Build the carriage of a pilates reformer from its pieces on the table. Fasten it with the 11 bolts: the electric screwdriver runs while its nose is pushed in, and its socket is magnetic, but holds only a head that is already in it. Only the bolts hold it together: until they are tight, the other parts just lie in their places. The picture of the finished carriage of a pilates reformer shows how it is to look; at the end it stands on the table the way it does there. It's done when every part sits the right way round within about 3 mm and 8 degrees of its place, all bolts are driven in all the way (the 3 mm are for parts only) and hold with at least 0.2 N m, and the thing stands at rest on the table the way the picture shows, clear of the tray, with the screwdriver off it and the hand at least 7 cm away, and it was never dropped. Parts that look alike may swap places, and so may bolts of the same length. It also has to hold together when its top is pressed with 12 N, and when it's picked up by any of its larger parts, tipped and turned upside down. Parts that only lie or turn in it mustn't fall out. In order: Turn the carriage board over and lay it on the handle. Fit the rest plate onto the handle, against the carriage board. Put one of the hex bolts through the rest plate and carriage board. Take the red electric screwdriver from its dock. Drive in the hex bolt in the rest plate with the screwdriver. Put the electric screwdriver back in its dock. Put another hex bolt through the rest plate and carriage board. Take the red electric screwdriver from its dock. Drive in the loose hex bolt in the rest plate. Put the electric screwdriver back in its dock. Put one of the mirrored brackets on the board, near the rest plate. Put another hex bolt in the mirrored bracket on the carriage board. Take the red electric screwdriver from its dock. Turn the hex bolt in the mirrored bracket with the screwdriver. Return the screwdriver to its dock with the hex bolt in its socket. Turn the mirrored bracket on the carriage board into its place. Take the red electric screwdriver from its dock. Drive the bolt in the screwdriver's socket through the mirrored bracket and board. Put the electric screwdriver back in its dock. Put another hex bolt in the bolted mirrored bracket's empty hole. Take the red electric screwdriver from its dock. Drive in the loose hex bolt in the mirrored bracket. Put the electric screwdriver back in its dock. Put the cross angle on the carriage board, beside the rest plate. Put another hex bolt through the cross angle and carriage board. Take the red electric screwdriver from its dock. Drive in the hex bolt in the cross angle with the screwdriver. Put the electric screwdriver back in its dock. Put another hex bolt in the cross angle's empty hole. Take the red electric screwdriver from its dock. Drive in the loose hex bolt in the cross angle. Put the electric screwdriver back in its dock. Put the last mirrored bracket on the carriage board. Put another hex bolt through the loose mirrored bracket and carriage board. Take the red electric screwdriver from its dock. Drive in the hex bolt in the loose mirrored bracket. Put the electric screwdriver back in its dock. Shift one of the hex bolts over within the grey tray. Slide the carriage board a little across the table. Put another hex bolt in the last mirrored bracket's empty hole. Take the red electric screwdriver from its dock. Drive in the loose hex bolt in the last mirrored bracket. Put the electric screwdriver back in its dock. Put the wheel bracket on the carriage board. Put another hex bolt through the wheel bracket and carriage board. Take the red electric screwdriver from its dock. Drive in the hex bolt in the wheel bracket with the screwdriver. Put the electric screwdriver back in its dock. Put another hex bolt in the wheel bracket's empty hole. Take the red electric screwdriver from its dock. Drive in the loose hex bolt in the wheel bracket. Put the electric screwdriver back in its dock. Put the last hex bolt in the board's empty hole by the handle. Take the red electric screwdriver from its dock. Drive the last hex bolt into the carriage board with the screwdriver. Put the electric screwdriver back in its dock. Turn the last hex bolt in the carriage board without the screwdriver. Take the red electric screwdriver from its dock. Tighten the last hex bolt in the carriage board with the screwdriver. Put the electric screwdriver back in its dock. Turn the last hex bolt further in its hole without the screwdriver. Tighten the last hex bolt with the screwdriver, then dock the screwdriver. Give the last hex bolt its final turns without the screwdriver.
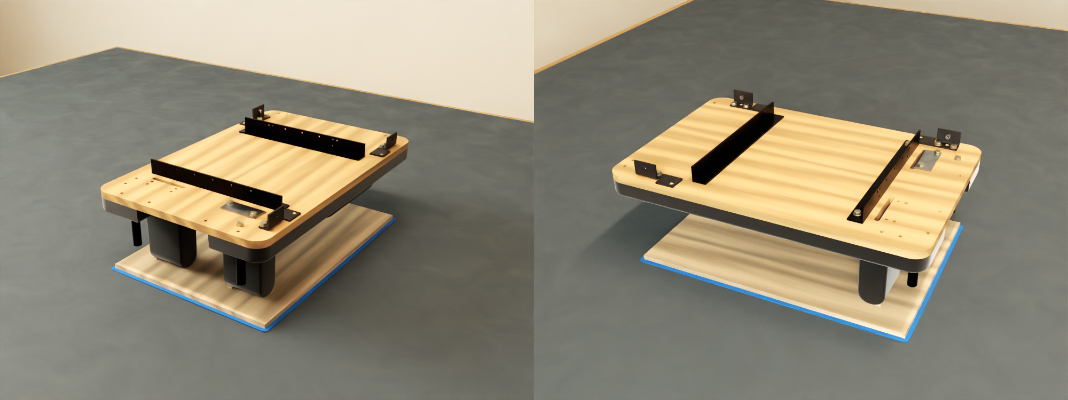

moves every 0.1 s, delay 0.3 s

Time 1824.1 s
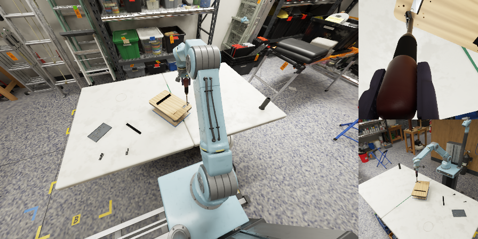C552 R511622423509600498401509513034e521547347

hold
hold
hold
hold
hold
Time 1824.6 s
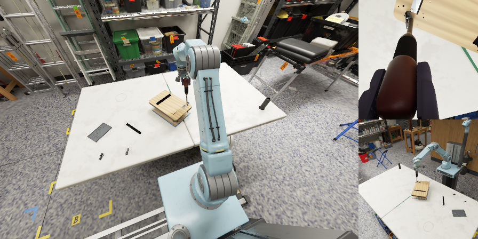C552 R511622423509600498401509513034e521547347

hold
hold
hold
hold
hold
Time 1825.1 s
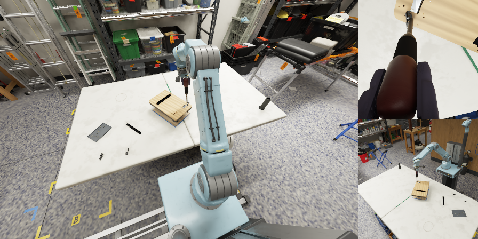C552 R511622423509600498401509513034e521547347

hold
hold
hold
hold
hold
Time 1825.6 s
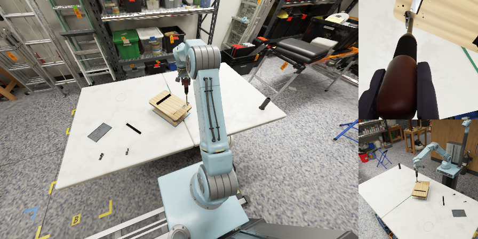C552 R511622423509600499401509513034e521547347

hold
hold
hold
hold
hold
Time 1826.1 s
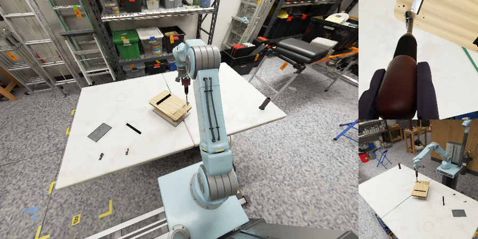C552 R511622423509600498401509513034e521547347

hold
R500499500
R500498500
R501497499
R501497500
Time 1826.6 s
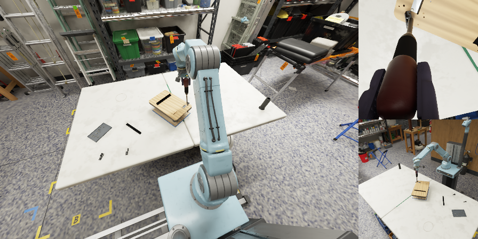C552 R510622423509600499401509513034e521547347

R500496500
hold
R500497499
R500497499
hold
